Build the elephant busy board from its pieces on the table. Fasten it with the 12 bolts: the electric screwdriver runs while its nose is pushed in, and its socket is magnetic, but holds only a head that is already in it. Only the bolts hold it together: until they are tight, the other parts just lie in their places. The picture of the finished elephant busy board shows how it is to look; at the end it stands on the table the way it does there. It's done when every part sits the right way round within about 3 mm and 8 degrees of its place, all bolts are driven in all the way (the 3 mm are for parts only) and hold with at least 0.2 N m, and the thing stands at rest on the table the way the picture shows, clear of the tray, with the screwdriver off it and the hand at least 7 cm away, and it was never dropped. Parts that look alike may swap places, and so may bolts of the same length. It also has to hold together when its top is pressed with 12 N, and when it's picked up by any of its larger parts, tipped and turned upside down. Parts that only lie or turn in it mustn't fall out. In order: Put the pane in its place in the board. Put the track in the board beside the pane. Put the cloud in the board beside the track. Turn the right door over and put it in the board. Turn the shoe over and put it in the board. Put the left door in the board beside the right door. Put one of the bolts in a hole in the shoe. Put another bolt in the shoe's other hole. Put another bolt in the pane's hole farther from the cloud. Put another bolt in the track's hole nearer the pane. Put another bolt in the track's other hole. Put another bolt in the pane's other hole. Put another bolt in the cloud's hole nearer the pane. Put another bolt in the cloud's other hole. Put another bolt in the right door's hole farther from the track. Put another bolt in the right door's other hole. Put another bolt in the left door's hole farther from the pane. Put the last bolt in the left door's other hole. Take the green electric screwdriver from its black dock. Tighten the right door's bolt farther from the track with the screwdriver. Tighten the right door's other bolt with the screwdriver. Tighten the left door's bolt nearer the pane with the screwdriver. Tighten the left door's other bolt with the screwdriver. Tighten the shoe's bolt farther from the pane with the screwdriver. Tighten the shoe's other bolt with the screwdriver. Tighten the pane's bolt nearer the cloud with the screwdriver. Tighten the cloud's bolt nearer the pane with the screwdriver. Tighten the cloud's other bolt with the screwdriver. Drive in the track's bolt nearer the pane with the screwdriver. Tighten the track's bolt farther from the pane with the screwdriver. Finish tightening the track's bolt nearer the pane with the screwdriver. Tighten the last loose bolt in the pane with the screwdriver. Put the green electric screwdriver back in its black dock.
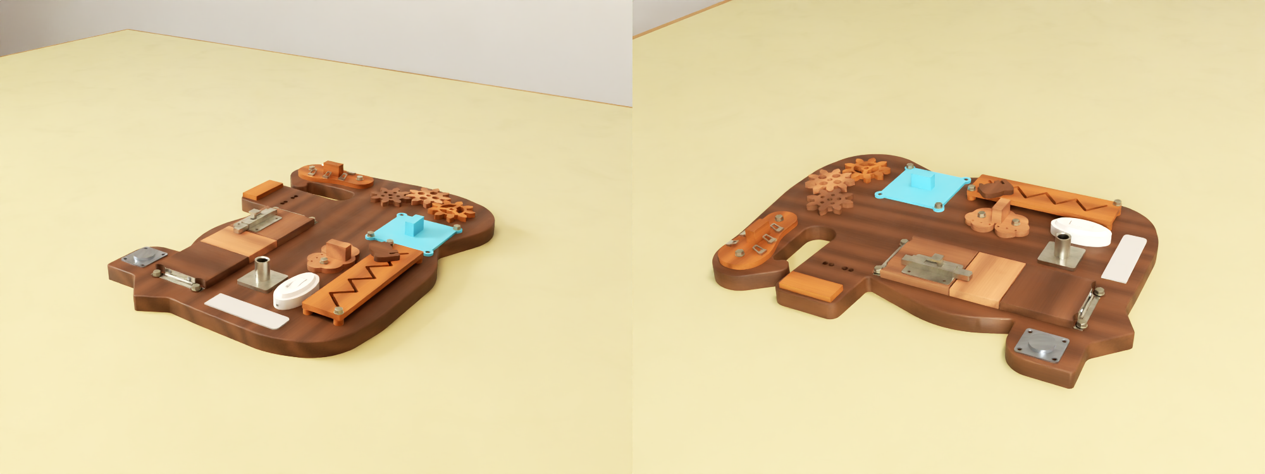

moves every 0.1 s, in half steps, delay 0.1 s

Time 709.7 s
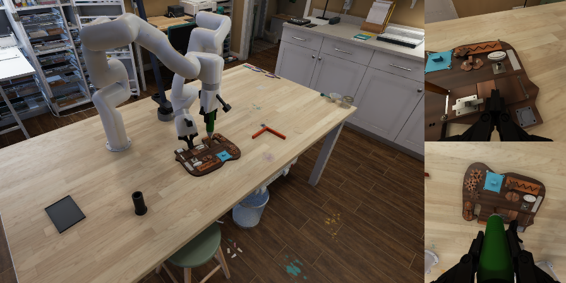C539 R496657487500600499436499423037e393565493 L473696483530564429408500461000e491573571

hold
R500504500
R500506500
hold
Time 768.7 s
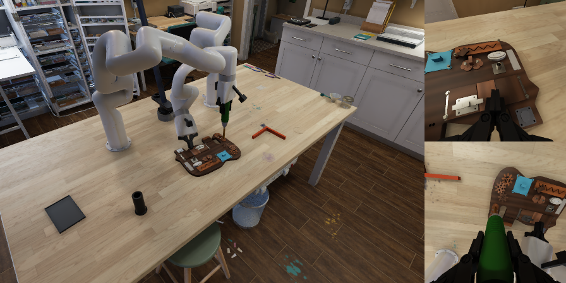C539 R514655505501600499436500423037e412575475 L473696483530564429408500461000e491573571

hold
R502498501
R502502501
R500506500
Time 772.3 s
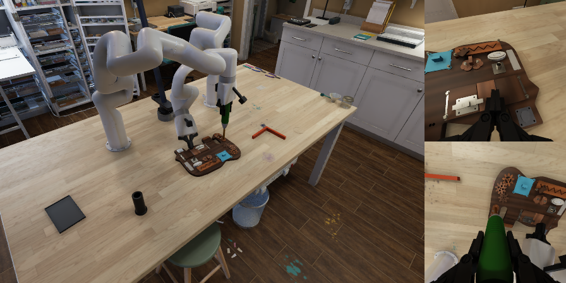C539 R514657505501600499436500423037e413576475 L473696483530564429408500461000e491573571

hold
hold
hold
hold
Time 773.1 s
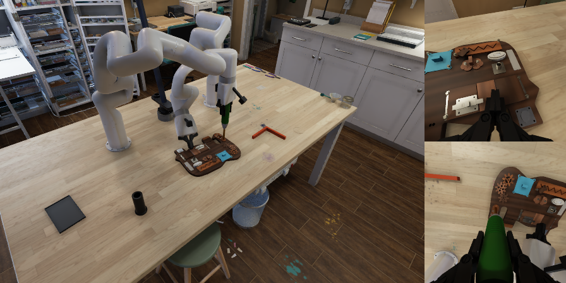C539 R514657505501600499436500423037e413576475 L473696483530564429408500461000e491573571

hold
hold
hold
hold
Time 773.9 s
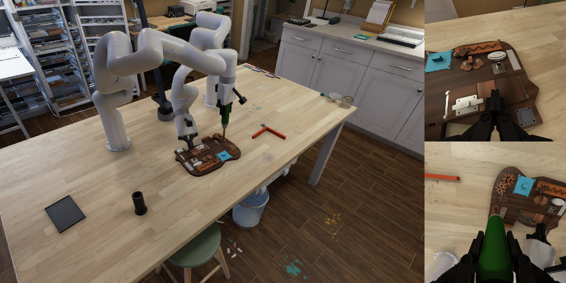C539 R514657505501600499437500423037e413576475 L473696483530564429408500461000e491573571

R498510499
hold
Re482468603
R498506499
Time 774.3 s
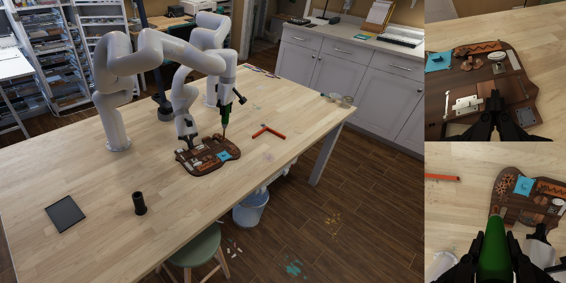C539 R515658505500600499436499423037e413575480 L472696483530564429408500461000e491573571

R493496499
R498488496
R500486497
R501484498
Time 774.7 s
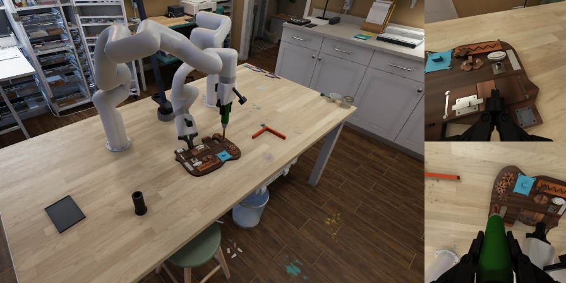C539 R514657506501600500436501423037e410571488 L472696483530564429408500461000e491573571

R502482497
hold
hold
hold
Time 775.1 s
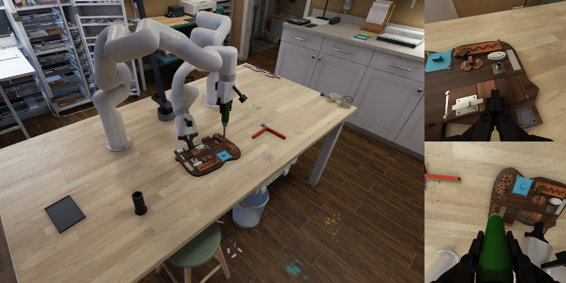C539 R514655505501600499436500423037e410571488 L472696483530564429408500461000e491573571

hold
hold
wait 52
R496486489
R490470471
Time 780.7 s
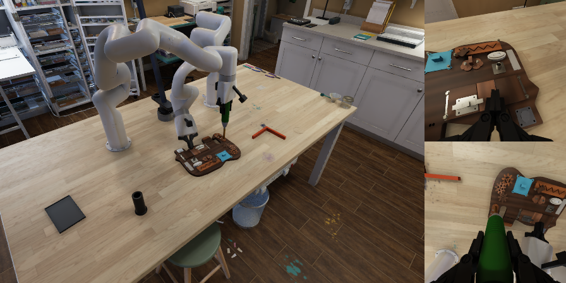C539 R514655505501600500436500423037e409571488 L472696483530564429408500461000e491573571

R482464440
R471476414
R465490396
R467492397
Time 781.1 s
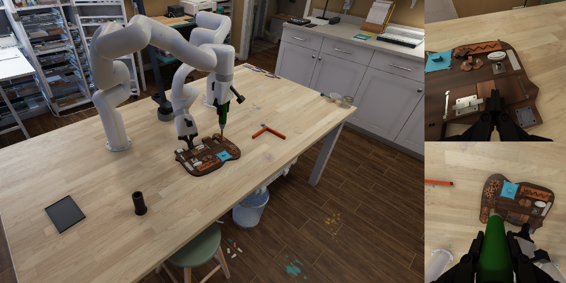C539 R508650486501600500436501423037e402568488 L472696483530564429408500461000e491573571

R475494419
R483502448
R490506474
R496502486
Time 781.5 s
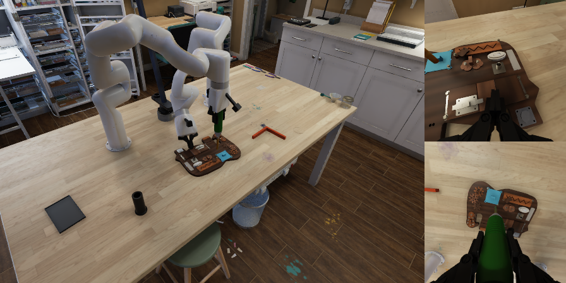C539 R504650477501600500436501423037e399567488 L472696483530564429408500461000e491573571

R499500492
hold
R500500497
hold
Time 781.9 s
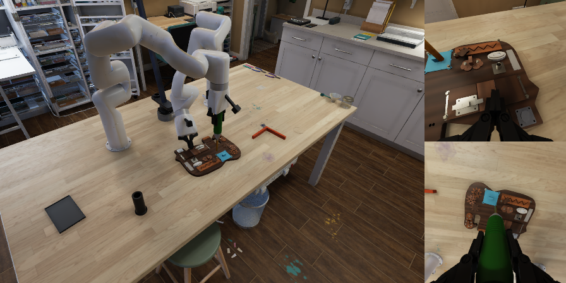C539 R504651475501600500436500423037e399567488 L472696483530564429408500461000e491573571

hold
hold
hold
hold
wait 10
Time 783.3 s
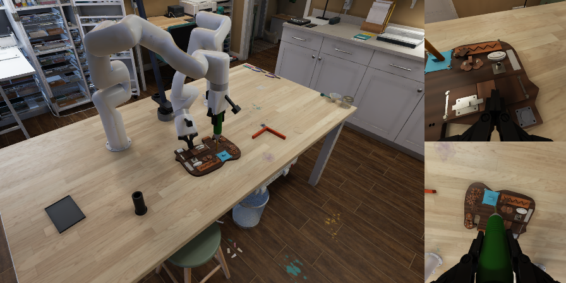C539 R504651475501600500436500423037e399567488 L472696483530564429408500461000e491573571

hold
hold
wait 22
R500510500
R501528498502500501500
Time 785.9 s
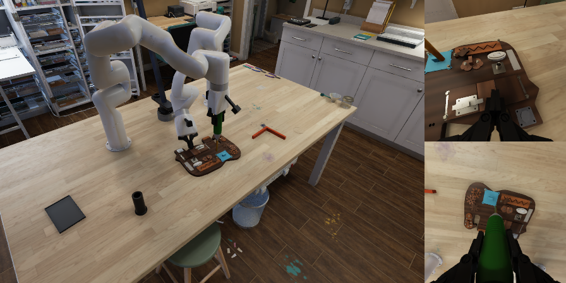C539 R504651475501600499436501423037e399567488 L472696483530564429408500461000e491573571

R500536500
R500520500
hold
hold
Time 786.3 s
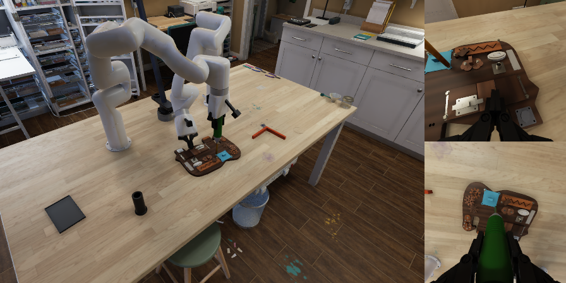C539 R504656475501600500436501423037e401568486 L472696483530564429408500461000e491573571

hold
hold
hold
hold
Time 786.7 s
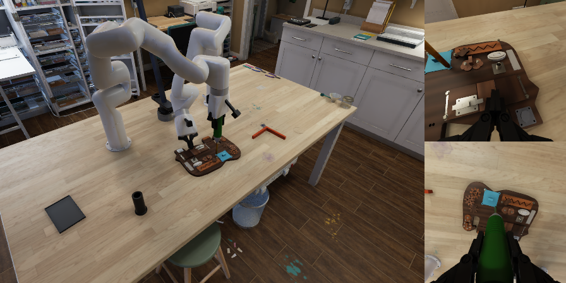C539 R504656475501600501436501423037e401568486 L472696483530564429408500461000e491573571

R499502502
hold
hold
hold
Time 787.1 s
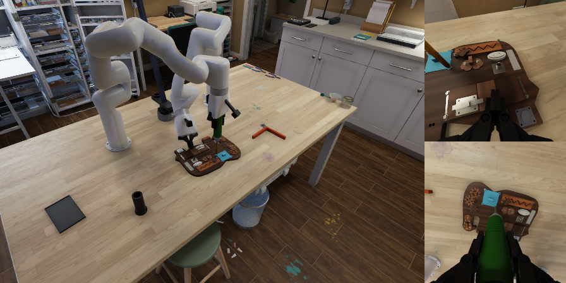C539 R504656476501600500436501423037e400568487 L472696483530564429408500461000e491573571

hold
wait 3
R500504500
R500506500
R500508500
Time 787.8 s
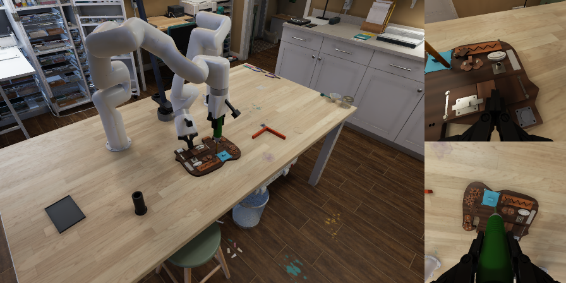C539 R504656476501600500436501423037e401568487 L472696483530564429408500461000e491573571

hold
hold
R500506500
hold
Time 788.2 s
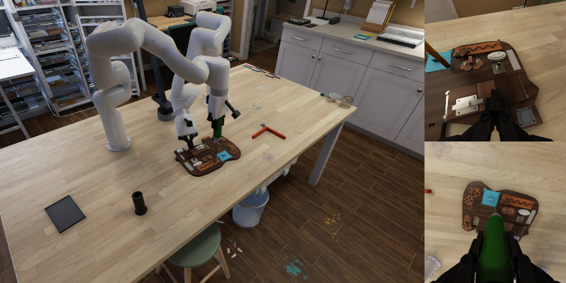C539 R504657476500600500436500423037e401568486 L472696483530564429408500461000e491573571

R500504500
R500506500
hold
R500506500
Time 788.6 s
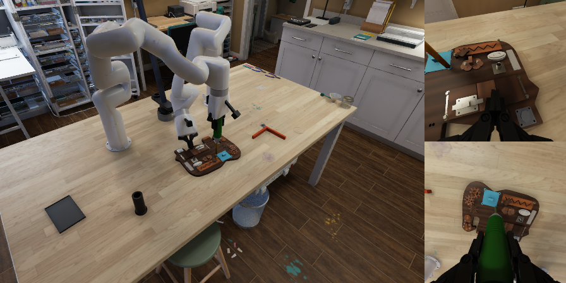C539 R504657476500600500436501423037e401568486 L472696483530564429408500461000e491573571

R500506500
R500508500
hold
hold
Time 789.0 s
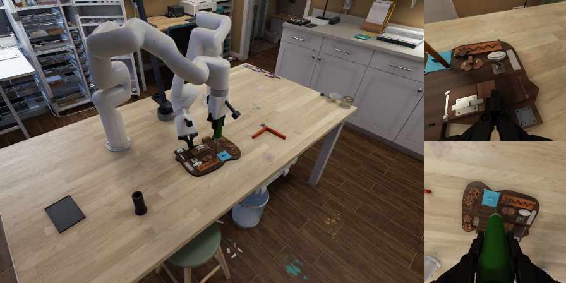C539 R504657476500600500436500423037e401568486 L472696483530564429408500461000e491573571

hold
hold
hold
R500508500
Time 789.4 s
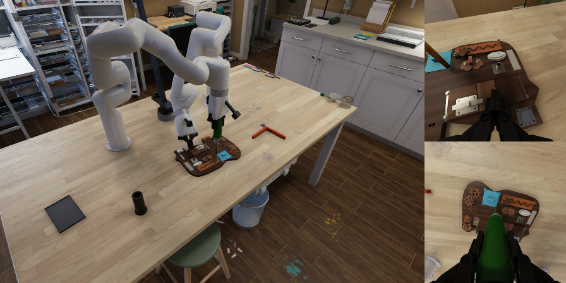C539 R504657476500600500436500423037e401568486 L472696483530564429408500461000e491573571

hold
hold
hold
hold
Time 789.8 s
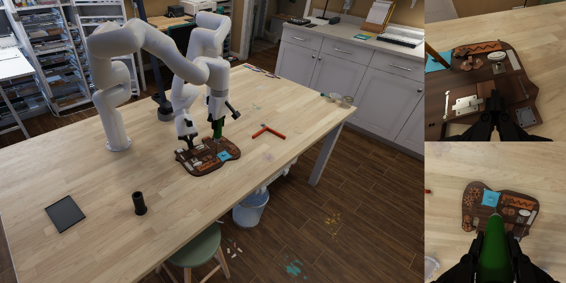C539 R504657476500600500436500423037e401568486 L472696483530564429408500461000e491573571

hold
hold
R498506499
hold
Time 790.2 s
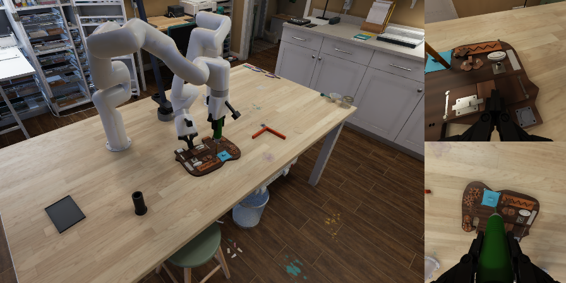C539 R504658476500600500436500423037e401568486 L472696483530564429408500461000e491573571

hold
R500508500
hold
hold
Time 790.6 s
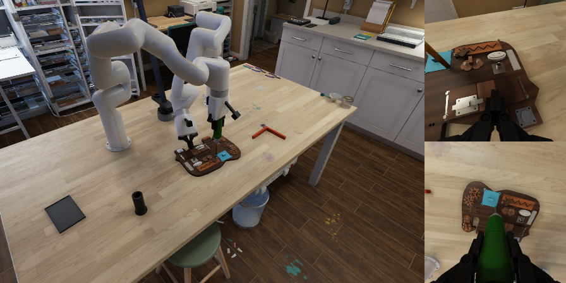C539 R504658476500600500436500423037e401568486 L472696483530564429408500461000e491573571

hold
hold
hold
hold
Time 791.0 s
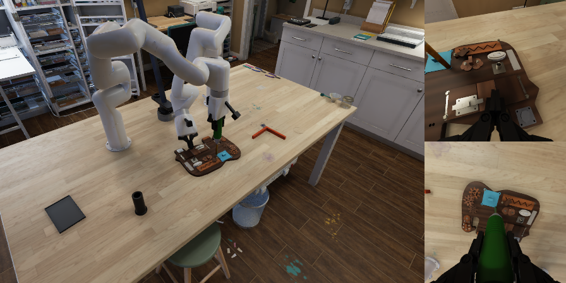C539 R504658476500600500436500423037e401568486 L472696483530564429408500461000e491573571

R500508500
hold
hold
hold
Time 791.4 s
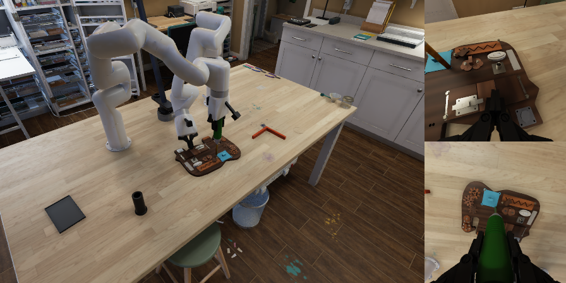C539 R504658476500600500436500423037e401568486 L472696483530564429408500461000e491573571

hold
hold
hold
R498508499
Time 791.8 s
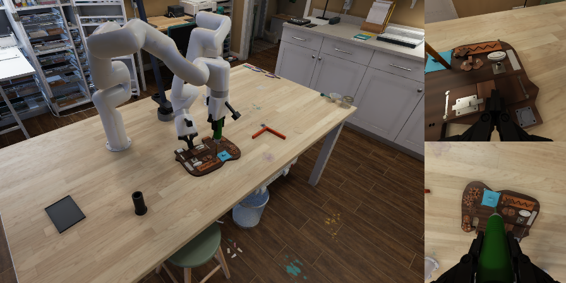C539 R504658476500600500436500423037e401568486 L472696483530564429408500461000e491573571

hold
hold
R500506500
hold
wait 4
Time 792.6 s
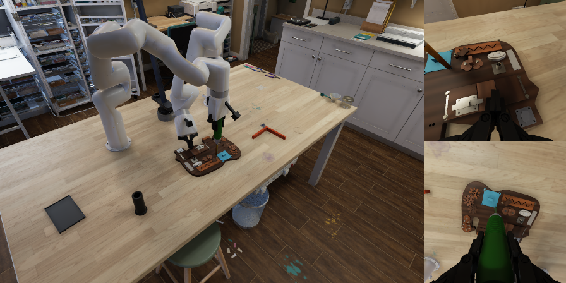C539 R504658476500600500436500423037e401568486 L472696483530564429408500461000e491573571

hold
Re504500511
hold
R500498500
R500492500
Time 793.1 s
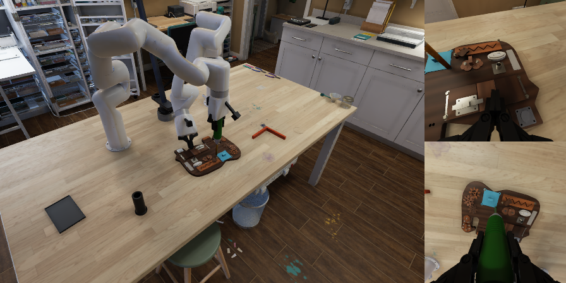C539 R504658476500600500436500423037e402568487 L472696483530564429408500461000e491573571

R500484500
R500482500
R500482500
hold
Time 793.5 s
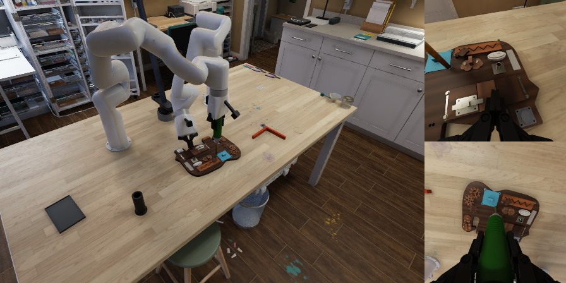C539 R504655476501600500436501423037e400568488 L472696483530564429408500461000e491573571

R500496500502500501500
hold
R501494498
hold
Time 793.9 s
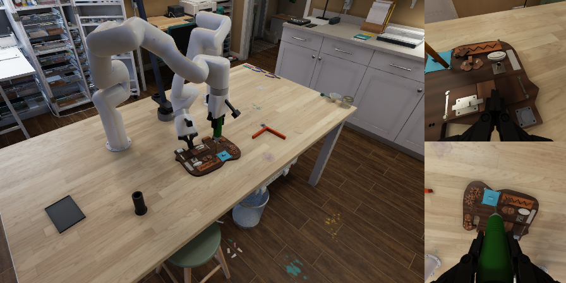C539 R504655476500600501436501423037e401568488 L472696483530564429408500461000e491573571

hold
hold
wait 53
R498488499
R495474496
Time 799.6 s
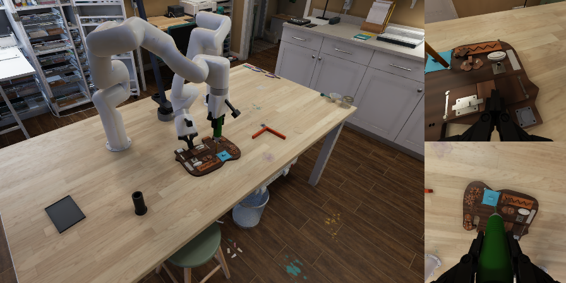C539 R504655476500600501436501423037e400568488 L472696483530564429408500461000e491573571

R486464489
R466468478
R459484475
R471494482
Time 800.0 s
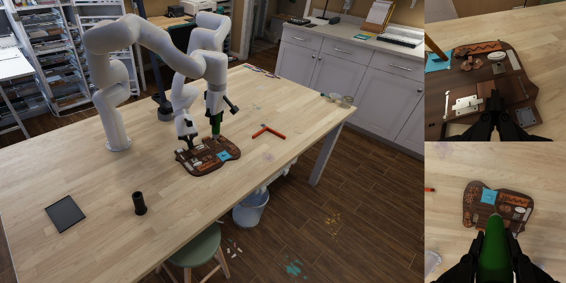C539 R498649472501600501436501423037e395566490 L472696483530564429408500461000e491573571

R487500494
R492500497
R497498495
R497498498
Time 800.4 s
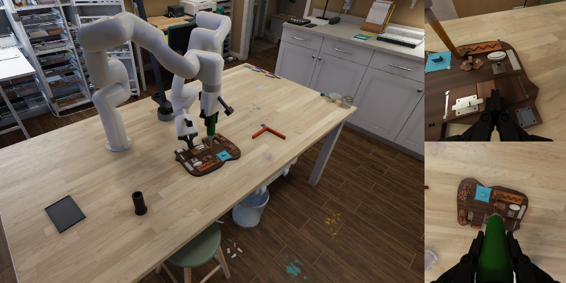C539 R496650471500600501436501423037e393565491 L472696483530564429408500461000e491573571

R497500498
R498498499
hold
hold
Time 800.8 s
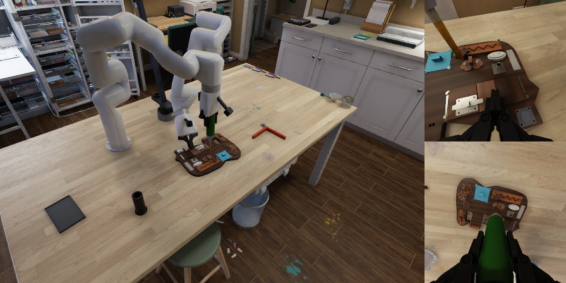C539 R496650471500600501436501423037e393565491 L472696483530564429408500461000e491573571

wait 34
R500498500
R500510500
R501524498
R500532500
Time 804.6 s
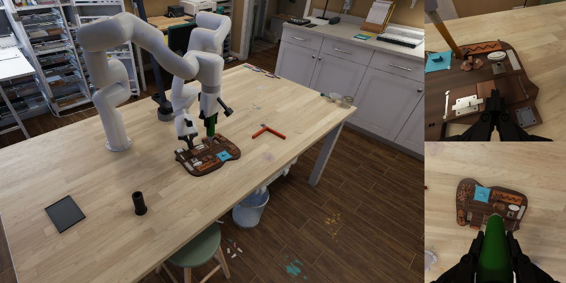C539 R496652470500600501436501423037e394566491 L472696483530564429408500461000e491573571

R500518500
R502502501
R500498500
hold
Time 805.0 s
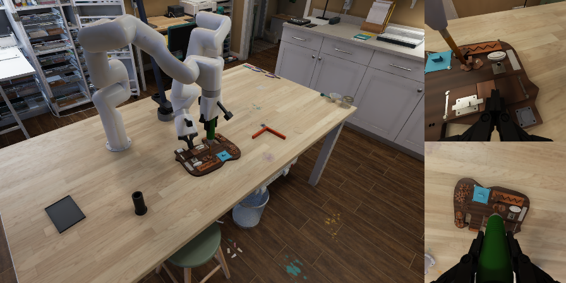C539 R496655471500600501436501423037e394566490 L472696483530564429408500461000e491573571

hold
hold
R500500500
R500504500
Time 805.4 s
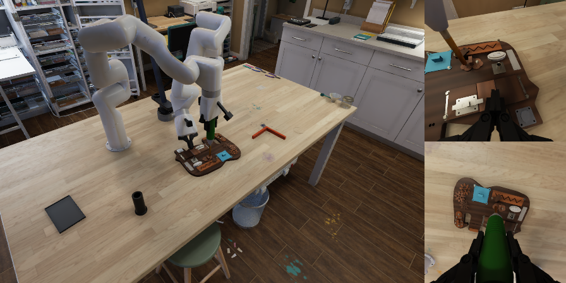C539 R496655470501600501436501423037e394566490 L472696483530564429408500461000e491573571

R500508500
R500508500
R500508500
hold
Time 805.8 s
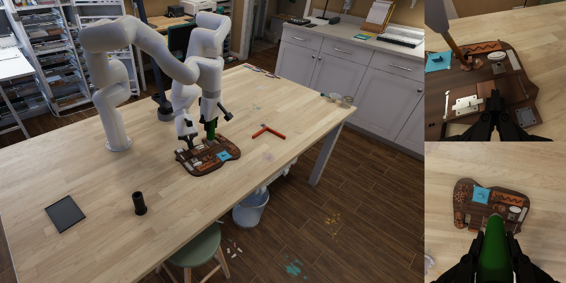C539 R496656470500600501436501423037e395566490 L472696483530564429408500461000e491573571

R497508500
R497510500
hold
hold
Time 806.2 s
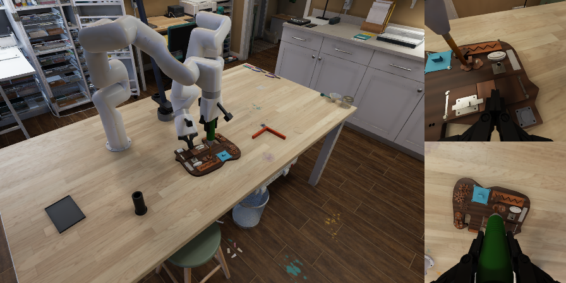C539 R496656470500600501436501423037e395566490 L472696483530564429408500461000e491573571

hold
R500508500
R500510500
hold
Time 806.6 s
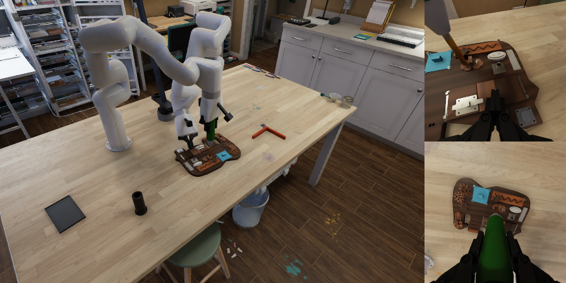C539 R496657470500600501436501423037e395566490 L472696483530564429408500461000e491573571

hold
R497510500
hold
hold
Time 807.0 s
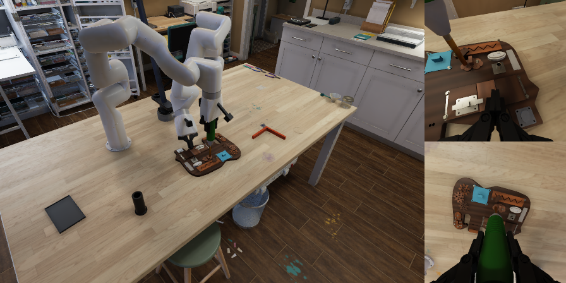C539 R496657470500600501436501423037e395566490 L472696483530564429408500461000e491573571

hold
R499510502
hold
hold
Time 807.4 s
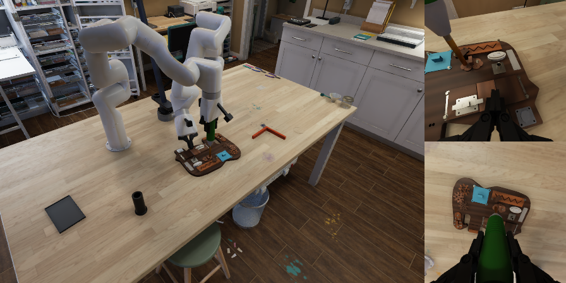C539 R496657471500600501436501423037e395566490 L472696483530564429408500461000e491573571

hold
R498510499
hold
hold
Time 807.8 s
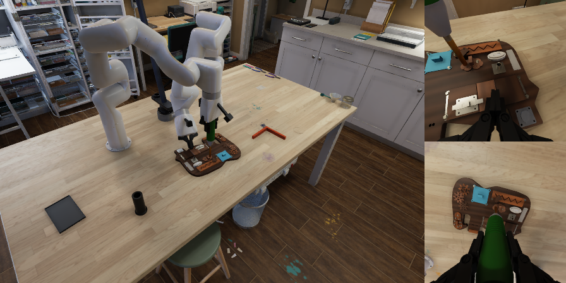C539 R496657470500600501436501423037e395566490 L472696483530564429408500461000e491573571

hold
R499510502
hold
hold
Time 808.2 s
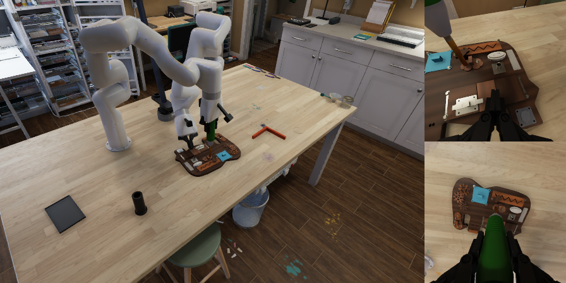C539 R496657470500600501436501423037e395566490 L472696483530564429408500461000e491573571

hold
R497510500
hold
hold
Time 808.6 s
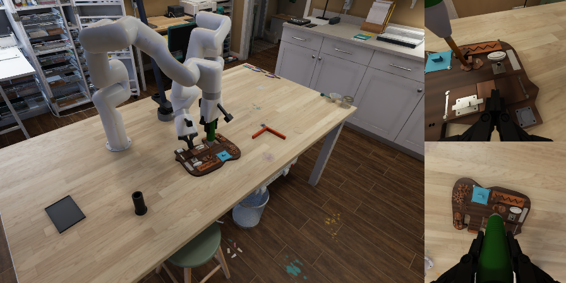C539 R496657470500600501436501423037e395566490 L472696483530564429408500461000e491573571

hold
hold
hold
hold
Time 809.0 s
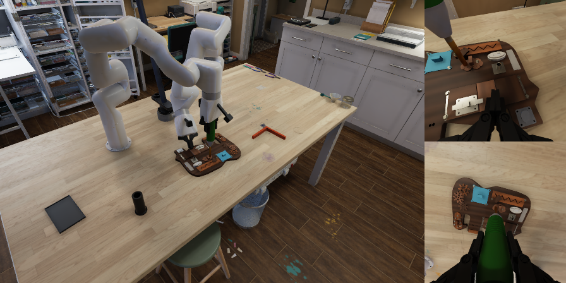C539 R496658470500600500437500423037e395566490 L472696483530564429408500461000e491573571

R497510500
hold
hold
hold
R499510502
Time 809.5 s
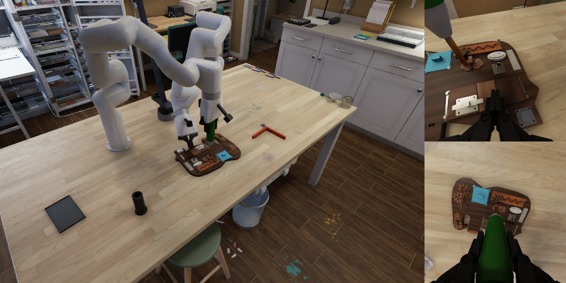C539 R496658470500600500436500423037e395566490 L472696483530564429408500461000e491573571

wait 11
R497504500
R497496500
R497490500
R497486500
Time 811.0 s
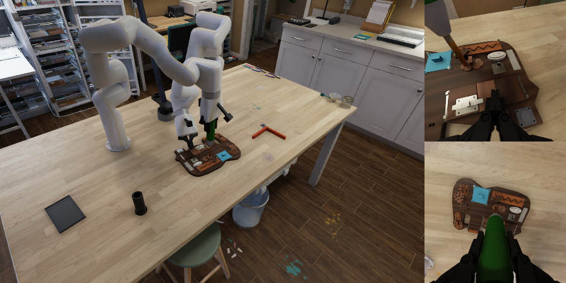C539 R496657470501600500436501423037e395566490 L472696483530564429408500461000e491573571

R500484500
R500486500
hold
hold
